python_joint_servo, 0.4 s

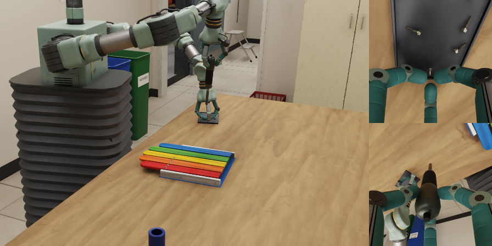R joints 106 6 -83 66 -108 115 16, 533 58 1088, -6 23 -97, -99 -17 2, 28, tips 0 -26 144, 18 9 143, -18 10 143. L joints 96 47 -126 96 -105 56 74, 527 284 774, 13 -12 -98, 76 65 2, 12, tips 0 14 132, 12 -7 132, -12 -7 132. Torso joints 319. Base. Camera 621 -1565 1421, -10 94 -34, 99 12 2
right.servo_j([1.847, 0.096, -1.445, 1.152, -1.890, 2.006, 0.287])
right.gripper.move(0.028)
right.move_thumb(0.000, -0.026, 0.144)
right.move_index(0.018, 0.009, 0.143)
right.move_middle(-0.018, 0.010, 0.143)
left.servo_j([1.679, 0.816, -2.196, 1.672, -1.828, 0.980, 1.283])
left.gripper.move(0.012)
left.move_thumb(0.000, 0.014, 0.132)
left.move_index(0.012, -0.007, 0.132)
left.move_middle(-0.012, -0.007, 0.132)
torso.move(0.319)
base.move(0.000, 0.000, 0.000)

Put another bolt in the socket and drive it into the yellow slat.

right.servo_j([1.848, 0.097, -1.444, 1.152, -1.889, 2.006, 0.287])
right.gripper.move(0.013)
right.move_thumb(-0.001, -0.009, 0.137)
right.move_index(0.007, 0.003, 0.137)
right.move_middle(-0.001, -0.004, 0.132)
left.servo_j([1.654, 0.811, -2.192, 1.657, -1.834, 0.963, 1.299])
left.move_index(0.012, -0.007, 0.133)
left.move_middle(-0.012, -0.007, 0.133)
